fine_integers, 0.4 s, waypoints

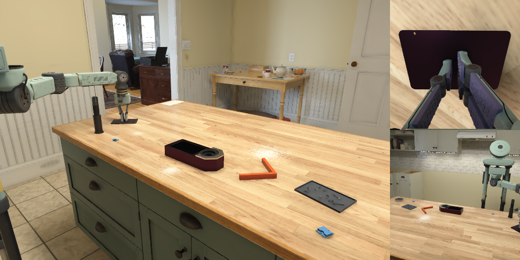R 839 254 781, 0 0 -100, -73 68 0, 7. Base. Camera -9 -1104 1222, 70 64 -32, 68 -74 -1
83937,25384,78101,12499,-28808,-47,712,0,0,0

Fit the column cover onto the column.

83935,25367,81546,12509,-28809,-47,0,0,3,-1
